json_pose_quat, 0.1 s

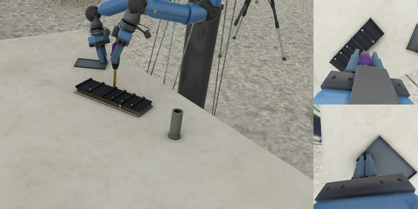R 331 -193 19, -8 33 -94, 97 23 0, 6. L 460 105 170, 29 -18 -94, -54 -84 0, 37. Base. Camera 1222 1280 735, -57 -67 -48, -79 61 9
{"right": {"position": [0.331, -0.193, 0.019], "rotation": [0.136, -0.611, -0.772, -0.109], "gripper": 0.006}, "left": {"position": [0.460, 0.105, 0.170], "rotation": [0.047, 0.944, -0.279, 0.168], "gripper": 0.037}, "base": [0.000, 0.000, 0.000]}

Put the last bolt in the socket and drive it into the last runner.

{"right": {"position": [0.332, -0.193, 0.020], "gripper": 0.003}, "left": {"position": [0.460, 0.105, 0.162], "rotation": [0.048, 0.945, -0.279, 0.167], "gripper": 0.027}}
